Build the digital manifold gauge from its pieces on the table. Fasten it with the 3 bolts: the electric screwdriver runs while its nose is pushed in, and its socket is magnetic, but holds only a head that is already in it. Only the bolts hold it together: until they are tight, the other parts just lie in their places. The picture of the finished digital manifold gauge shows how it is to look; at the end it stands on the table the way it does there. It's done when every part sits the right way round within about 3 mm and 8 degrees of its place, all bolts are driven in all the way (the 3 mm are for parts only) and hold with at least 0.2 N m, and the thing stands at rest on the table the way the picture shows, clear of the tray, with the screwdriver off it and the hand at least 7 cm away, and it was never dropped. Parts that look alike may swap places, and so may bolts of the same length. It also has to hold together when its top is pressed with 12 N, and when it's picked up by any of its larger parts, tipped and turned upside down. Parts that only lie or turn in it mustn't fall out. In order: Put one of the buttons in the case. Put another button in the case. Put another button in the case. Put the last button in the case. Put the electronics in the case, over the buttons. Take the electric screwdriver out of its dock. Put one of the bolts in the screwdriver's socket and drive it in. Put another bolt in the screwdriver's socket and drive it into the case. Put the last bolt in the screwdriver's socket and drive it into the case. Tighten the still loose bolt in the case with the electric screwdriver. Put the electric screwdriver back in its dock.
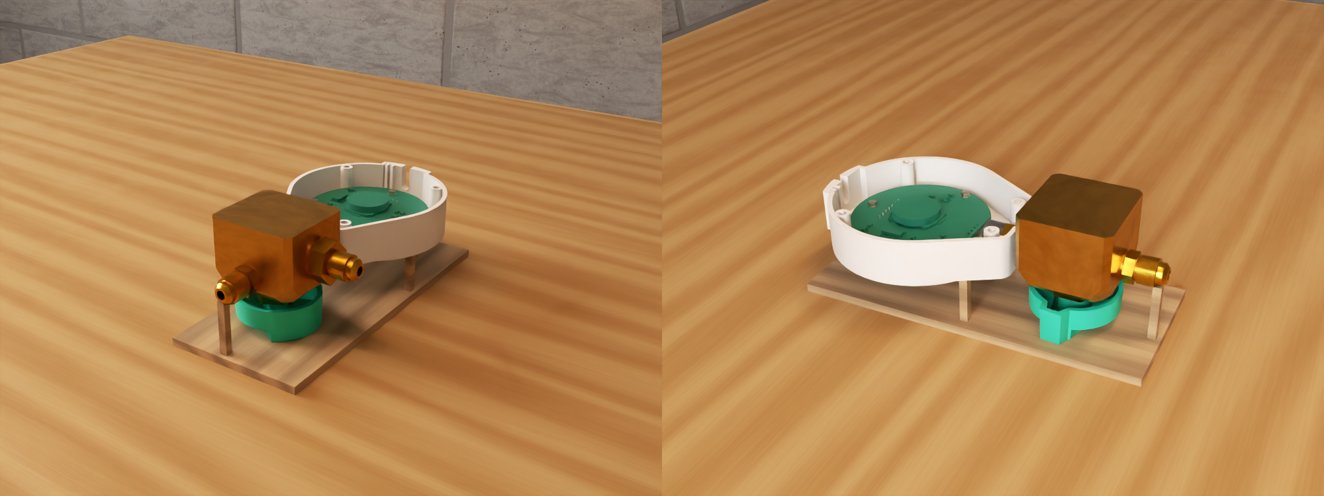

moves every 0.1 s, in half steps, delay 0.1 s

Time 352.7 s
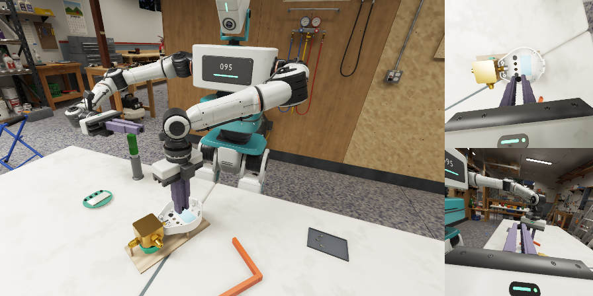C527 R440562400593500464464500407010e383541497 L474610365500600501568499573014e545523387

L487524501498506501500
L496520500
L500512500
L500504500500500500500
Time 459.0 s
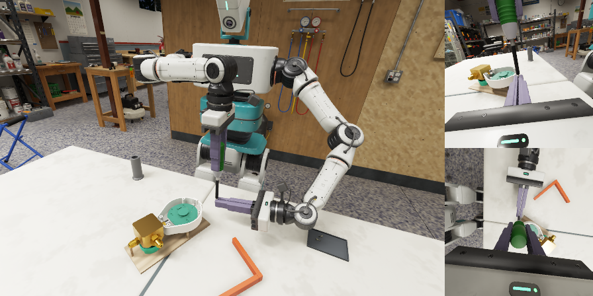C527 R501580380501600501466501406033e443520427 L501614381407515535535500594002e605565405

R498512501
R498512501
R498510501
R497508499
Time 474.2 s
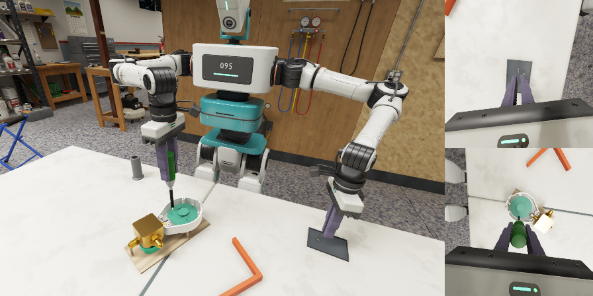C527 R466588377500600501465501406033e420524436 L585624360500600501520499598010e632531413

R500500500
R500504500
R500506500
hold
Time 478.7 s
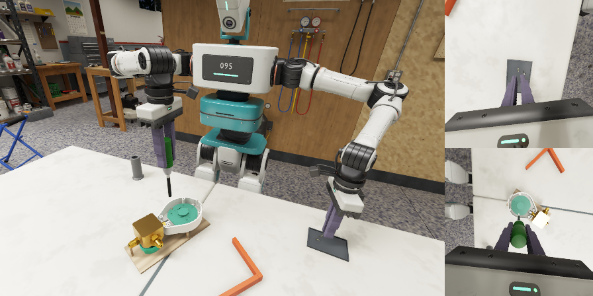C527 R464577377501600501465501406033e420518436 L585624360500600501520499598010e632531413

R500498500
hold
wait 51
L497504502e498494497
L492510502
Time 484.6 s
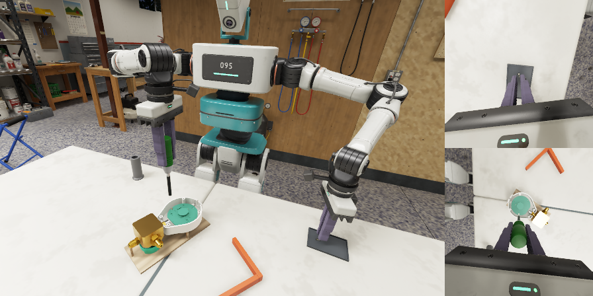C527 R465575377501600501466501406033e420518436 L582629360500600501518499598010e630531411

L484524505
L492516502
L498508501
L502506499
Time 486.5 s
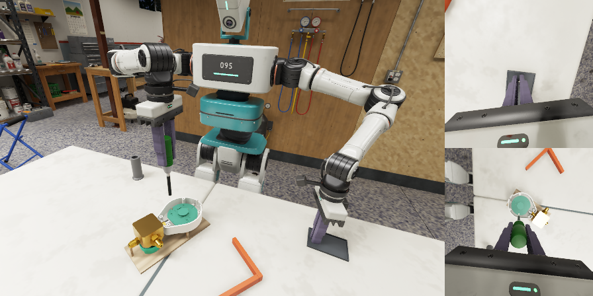C527 R465575377501600501465501406033e420518436 L579633361500600500517500599006e628534409

L499502498
L497502495
L495502491
L496502489498500501500
L496502489
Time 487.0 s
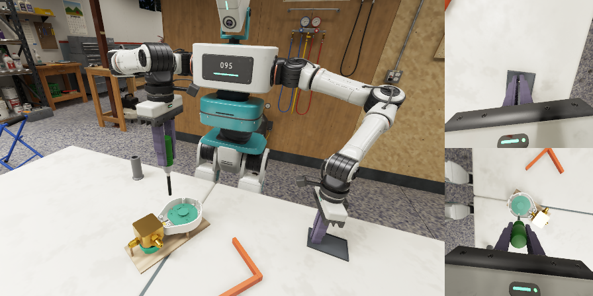C527 R465575377501600501466501406033e420518436 L579633361500600501516499599006e627534408

L497502495498500501515
L498502497498500501505
L500502500500500500500
hold
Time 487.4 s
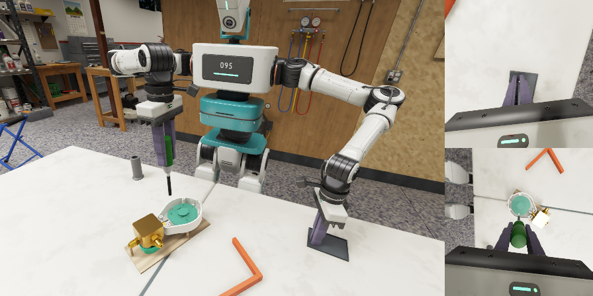C527 R465575377501600501466501406033e420518436 L578633359499600500516500599006e627534408

L502502499
L507500500
L514500496
L516500495
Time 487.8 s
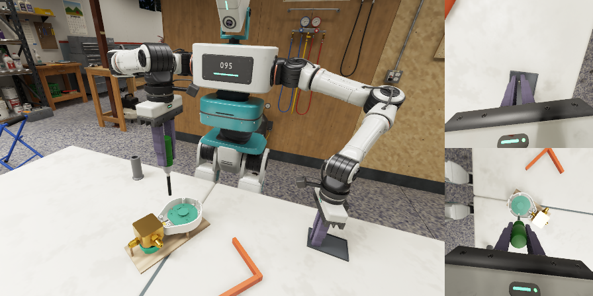C527 R465575377501600501465501406033e420518436 L579633359500600500516500599011e627534408

L516498495
L517498497
L515498498
L509502499
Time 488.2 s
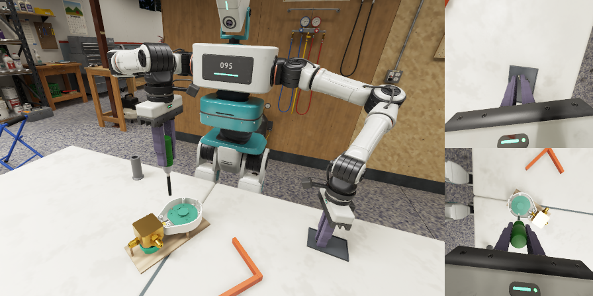C527 R465575377501600501465501406033e420518436 L582633358500600500516500599011e628534409

hold
L500502500
L500502500500500500496
hold
hold
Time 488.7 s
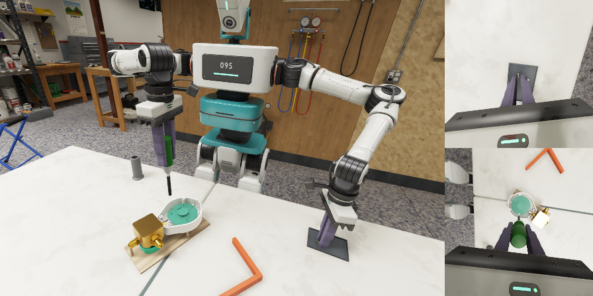C527 R465575377501600501465501406033e420518436 L583633358500600500516500599011e628534409

hold
hold
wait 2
L498500501
L497500502
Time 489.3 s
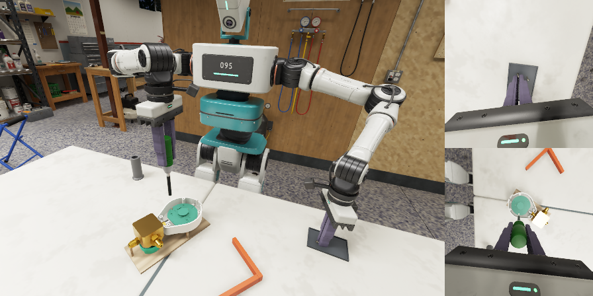C527 R465575377501600501465501406033e420518436 L583633358500600500516500599004e628534409

L494502501
hold
L496502500
hold
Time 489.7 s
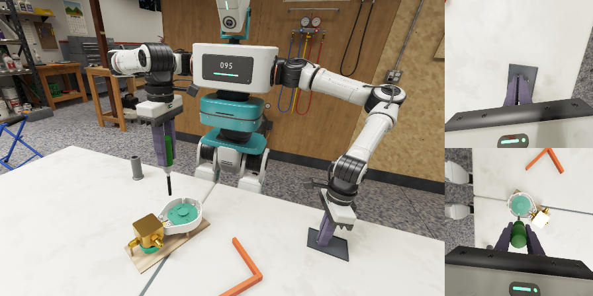C527 R465575377501600501466501406033e420518436 L583633358500600500516500599005e628534409

L498502501500500500495
hold
hold
hold
hold
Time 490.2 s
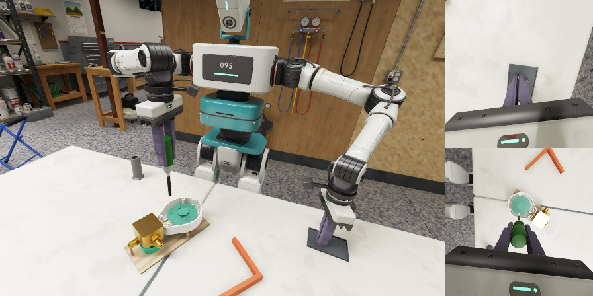C527 R465575377501600501465501406033e420518436 L583633358500600500516500599002e628534409

hold
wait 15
R505498501 L502500499
R518498503 L503492498
R537500504 L497484499502500503500
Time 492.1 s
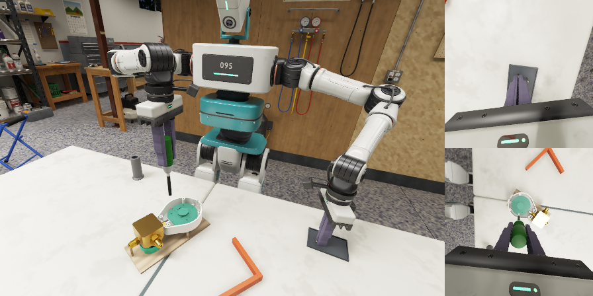C527 R465575377501600501465501406033e420518436 L582633359500600500516500599002e628534409

R556502504 L484476505503502510500
R574504507 L464474510507504519500
R589504513 L438474518512504532500
R591502513 L414480523517506544500
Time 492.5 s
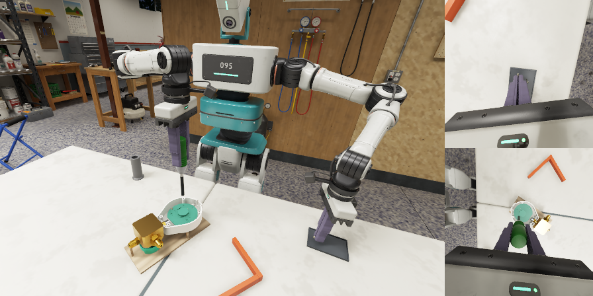C527 R477576378500600501465501406033e426518433 L578628360492600503518498598002e629532410

R586500507499500498500 L392486529518508554500
R569500503 L380486533519508561500
R549498504 L380482533519506563500
R528496504 L382480532517506564500e478538490
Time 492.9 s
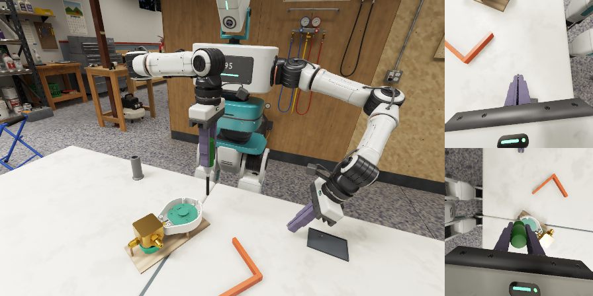C527 R495577380501600501465501406033e438518429 L556624366456588518525493597002e628536409

R513496502 L384478531517506564500
R503498501 L387478529517504564500
L389478528514504564500
L395478527513502557500
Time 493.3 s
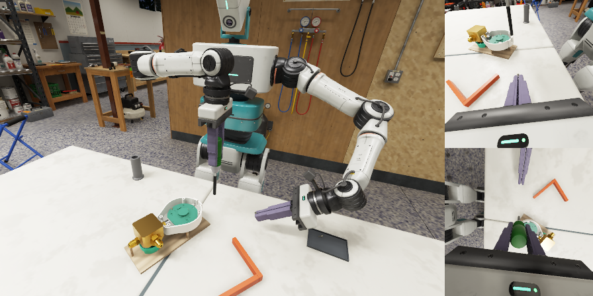C527 R499577381501600500465501406033e441517428 L530620372421554530532494594002e621547407

L405482528512502548500
L419486527507500535500
L435490520503500521500
L454494513503500510500e476514495
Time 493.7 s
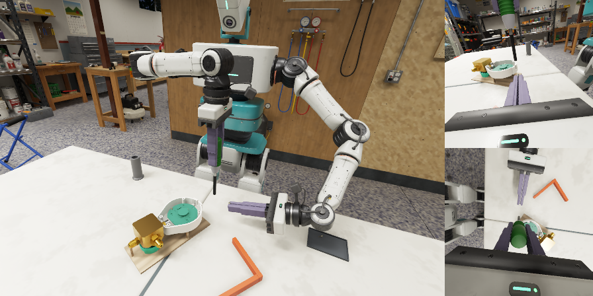C527 R499577381501600501465501406033e441517428 L511616378409521535535499594002e609563407

L471496510502500503500
L483498507
hold
L499500503
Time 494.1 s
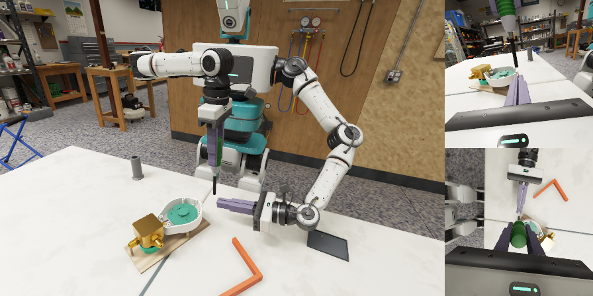C527 R499577381501600501465501406033e441517428 L502615380407514535535500594002e605565406

hold
L500500500
hold
hold
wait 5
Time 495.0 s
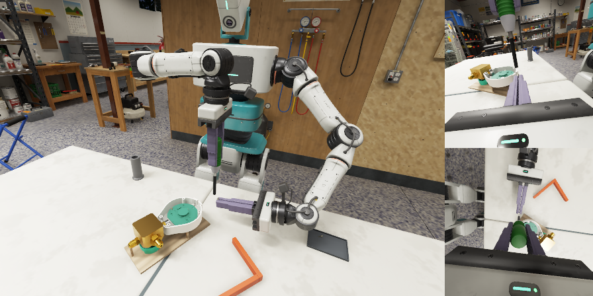C527 R499577381501600501465501406033e441517428 L502615381407514535535500594002e605565406

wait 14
R502500499
R505502497
R508504498
R512506500
R512510500
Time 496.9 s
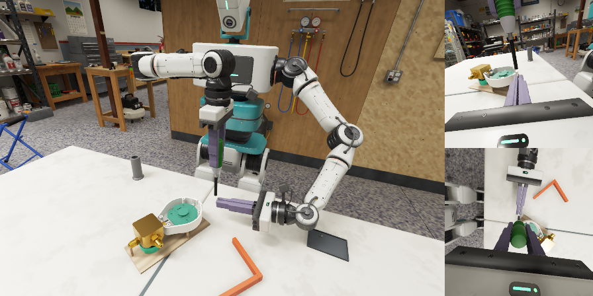C527 R500578380501600501465501406033e442518428 L502615381407514535535500594002e605565406

R509512499
R504512500
R503510501
R503510501
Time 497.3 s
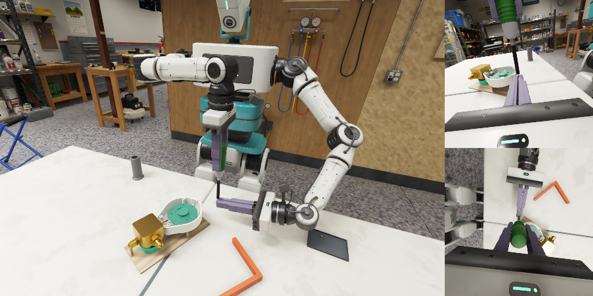C527 R502580380501600501465501406033e443519427 L502615381407514535535500594002e605565406

R502510499
R500512500
R500512500
R500512500
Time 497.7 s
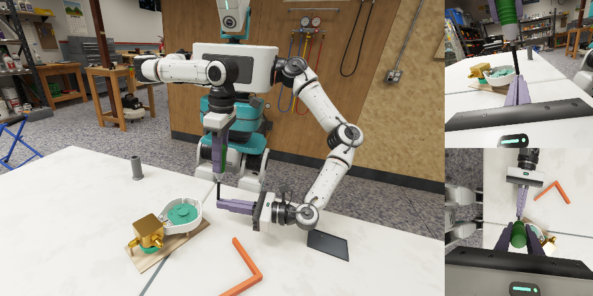C527 R502582380501600501465501406033e444520427 L502616381407515535535500594001e605565406

hold
R498508501
hold
hold
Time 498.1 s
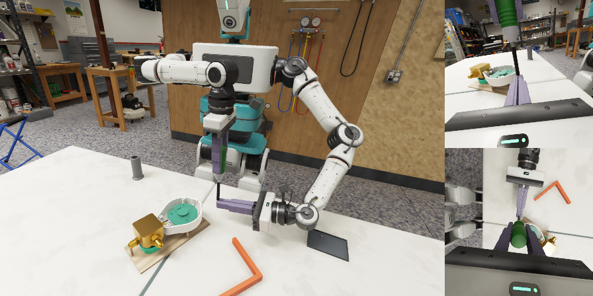C527 R502582380501600501466501406033e444520427 L502615381408515535535500594002e605565406

hold
hold
R500506500
R500502500
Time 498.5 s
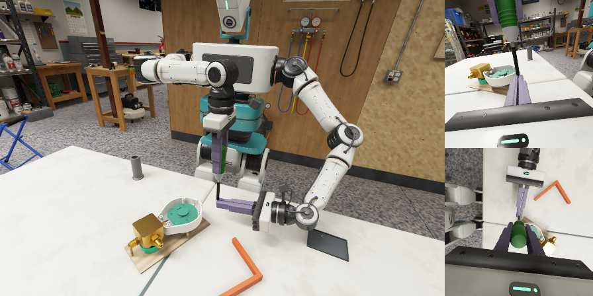C527 R502582380501600501466501406033e444520427 L502615381408515535535500594002e605565406

R500498500
R501498502
R503498501
hold
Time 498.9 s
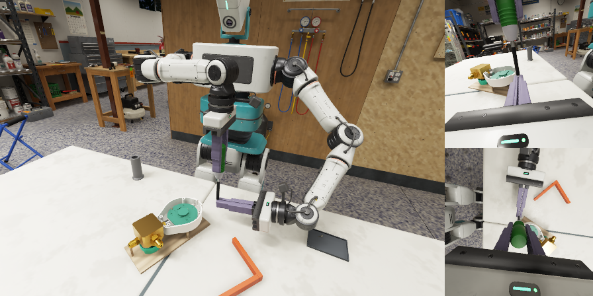C527 R502581380500600500465501406033e444520427 L502615381408515535535500594001e605565406

hold
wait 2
L500500500500500500514
L500498500500500500513
hold
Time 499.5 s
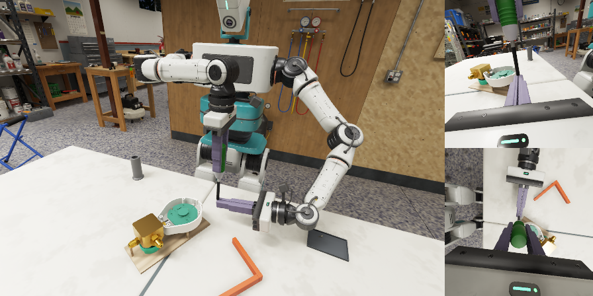C527 R502581380500600500465500406033e444519427 L502615381407515535535500594001e605565406

L498498501
hold
hold
hold
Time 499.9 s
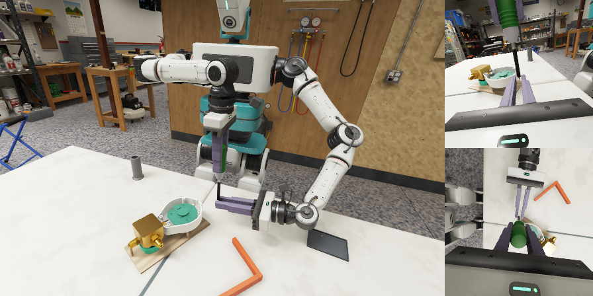C527 R502582381501600501465501406033e444520427 L501614381407514535535500594014e605565406

hold
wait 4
R500492500
R500486500
R500480500
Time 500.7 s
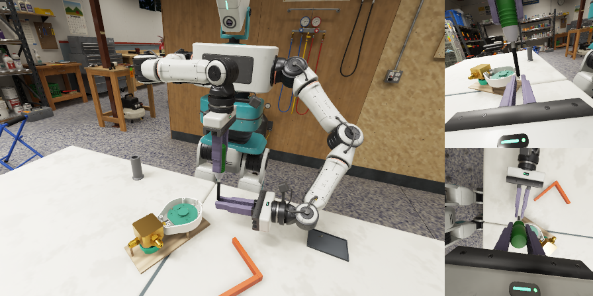C527 R502581380501600501465501406033e444520427 L501615381407515535535500594014e605565406

R499476503
R499478503
R498482501
R500488500
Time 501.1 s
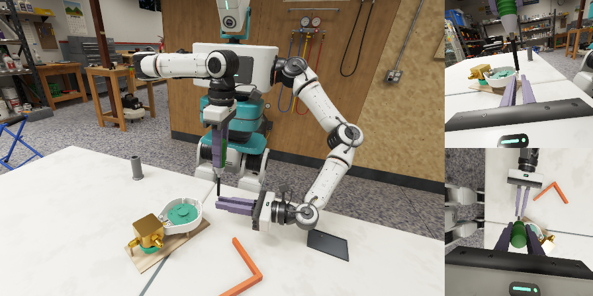C527 R502577381501600500465501406033e443517427 L501615381407515535535500594014e605565406

hold
hold
hold
hold
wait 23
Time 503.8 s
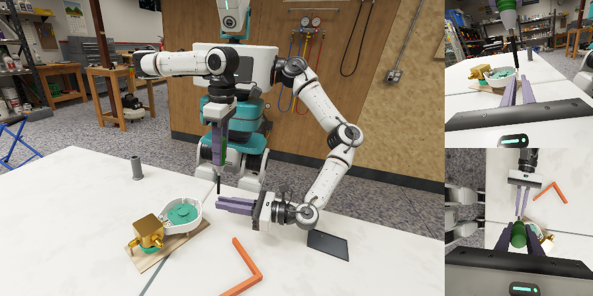C527 R502576381501600501465501406033e444517427 L501615381407515535535500594014e605565406

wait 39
R493498500 L508498498
R481498500 L519496493
R463500496 L532498488503498498500
R448502494 L544500483509498492500
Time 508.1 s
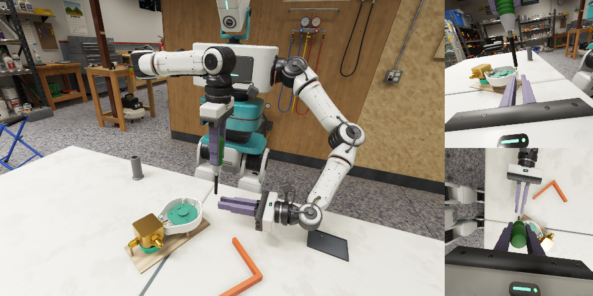C527 R499576380501600500465501406033e442517428 L504614380407515535535500594014e606565406

R439510494 L553502480521496481500
R436518494501500502500 L557504478531492470500
R444524496 L555504484542486461500
R458526499 L552506490553480452500
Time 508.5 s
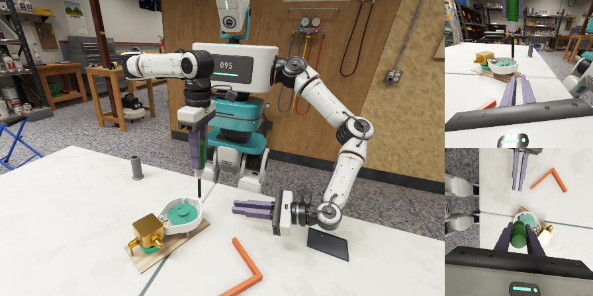C527 R486579379501600500465501406033e433518430 L516615375409524534528476593014e611559406

R477526500 L550506491557474448500
R493524500 L551504493556470446503
R500520500 L550504491555466447500
R501512502 L550506491553462448500e524444497
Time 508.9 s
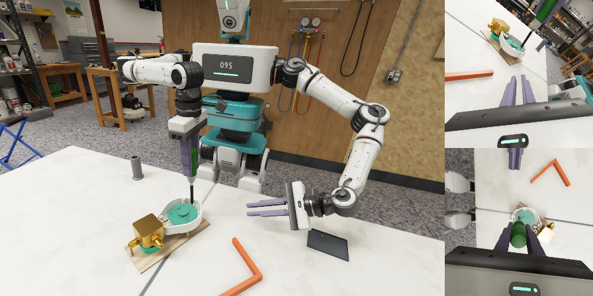C527 R481585379500600501465501406033e429521432 L527616374416546530491435575014e620548406

R501506502 L550504491550458447500
L551502493548454448503
L551502496547450449495
L553504495543446451500
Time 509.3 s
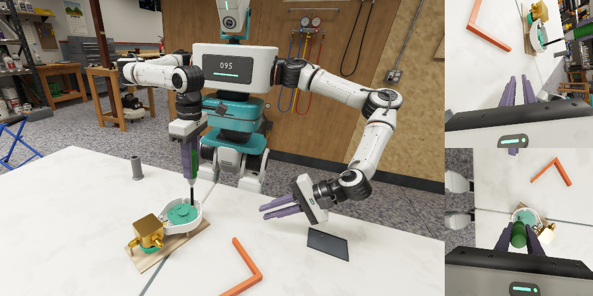C527 R481586379500600501465501406033e429523432 L539617372429566526444426536017e625536406

L553504492540442453500
L554504489537440453504
L554502489534436455500
L552502490530434457500
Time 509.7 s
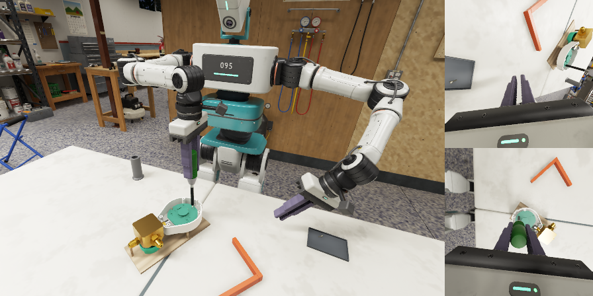C527 R482586379500600501465501406033e429523432 L551618370446582519416449484011e629530409

L552502490526432457500
L551500488521430457500
L551500488518426459500
L552500490514424461503
